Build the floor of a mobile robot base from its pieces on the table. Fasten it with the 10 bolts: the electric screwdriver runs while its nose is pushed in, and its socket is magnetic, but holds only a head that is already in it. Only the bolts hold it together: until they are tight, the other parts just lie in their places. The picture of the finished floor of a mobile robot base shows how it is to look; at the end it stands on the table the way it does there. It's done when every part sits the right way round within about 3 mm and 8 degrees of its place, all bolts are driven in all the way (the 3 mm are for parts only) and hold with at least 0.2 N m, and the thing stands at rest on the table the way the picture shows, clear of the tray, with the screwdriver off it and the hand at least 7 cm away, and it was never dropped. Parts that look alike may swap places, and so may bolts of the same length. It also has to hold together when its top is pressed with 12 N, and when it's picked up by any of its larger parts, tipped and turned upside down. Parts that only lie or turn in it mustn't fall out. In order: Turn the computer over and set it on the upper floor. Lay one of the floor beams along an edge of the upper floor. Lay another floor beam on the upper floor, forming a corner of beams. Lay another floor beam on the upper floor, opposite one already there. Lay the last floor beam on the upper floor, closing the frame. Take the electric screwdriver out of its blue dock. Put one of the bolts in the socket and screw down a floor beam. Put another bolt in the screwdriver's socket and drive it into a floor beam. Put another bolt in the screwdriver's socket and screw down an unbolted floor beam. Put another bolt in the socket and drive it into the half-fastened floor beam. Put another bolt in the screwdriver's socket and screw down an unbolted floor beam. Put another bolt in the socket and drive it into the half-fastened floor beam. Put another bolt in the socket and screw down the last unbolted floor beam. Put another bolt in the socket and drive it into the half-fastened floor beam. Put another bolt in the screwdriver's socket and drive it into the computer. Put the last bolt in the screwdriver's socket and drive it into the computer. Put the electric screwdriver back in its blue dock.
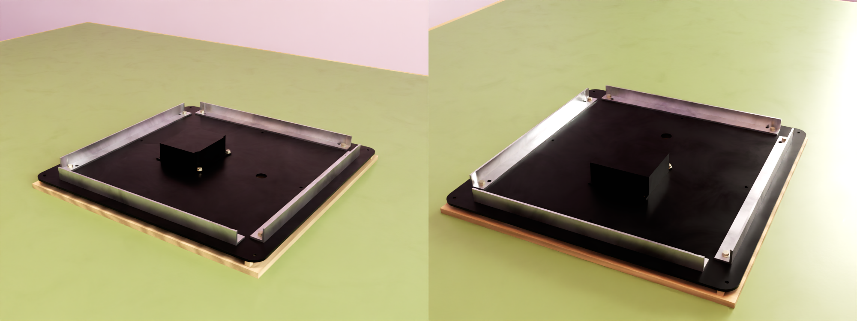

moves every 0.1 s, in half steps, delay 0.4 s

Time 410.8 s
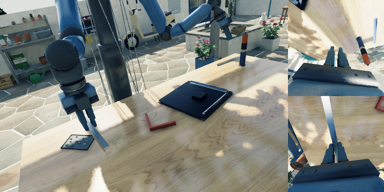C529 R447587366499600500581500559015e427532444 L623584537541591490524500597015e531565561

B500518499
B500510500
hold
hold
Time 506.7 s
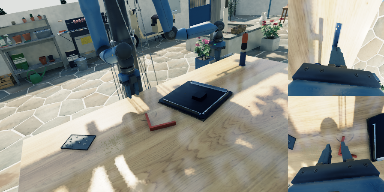C529 R466614452500600501585500552033e426571519 L610630571500600500451500587001e530570576

L425508440500496500500
L425506440498496501500
L420500437498494501500
L419500436498494501500
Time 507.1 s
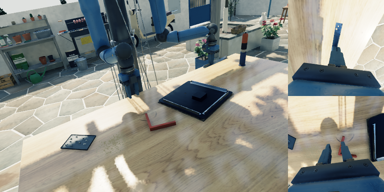C529 R466614452500600501585500552033e426571519 L596630557500600500447500585001e520571576

L420502437498496501500
L419500440498496501500
L419498440498494501500
L417498441499494503500
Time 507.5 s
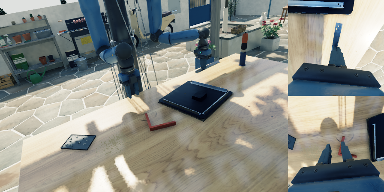C529 R466614452500600501585500552033e426571519 L576631542500600500444500583001e507570582

L416496443499496503500
L414498444498496501500
L416498443498494501500
L418498443499494503500
